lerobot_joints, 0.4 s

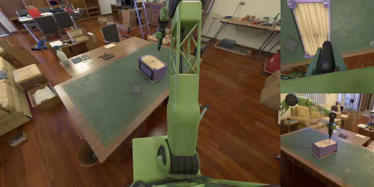R joints 6 42 71 0 67 132, 992 -96 305, 0 0 -100, 67 -74 0, 30. Torso joints 580. Base. Head -5 50. Camera 17 188 737, 64 -6 -77, -9 -100 0
{"j1.pos": 5.9, "j2.pos": 41.7, "j3.pos": 71.4, "j4.pos": 0.3, "j5.pos": 66.6, "j6.pos": 132.2, "grip.pos": 29, "t1.pos": 580.0, "forward.pos": 0.0, "left.pos": 0.0, "turn_left.pos": 0.0, "pan.pos": -5.0, "tilt.pos": 50.1}

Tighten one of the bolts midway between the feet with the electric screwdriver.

{"j1.pos": 6.0, "j2.pos": 42.1, "j3.pos": 71.7, "j4.pos": 0.3, "j5.pos": 65.8, "j6.pos": 132.1, "grip.pos": 19, "t1.pos": 580.1, "forward.pos": 0.0, "left.pos": 0.0, "turn_left.pos": 0.0, "pan.pos": -5.1, "tilt.pos": 50.1}
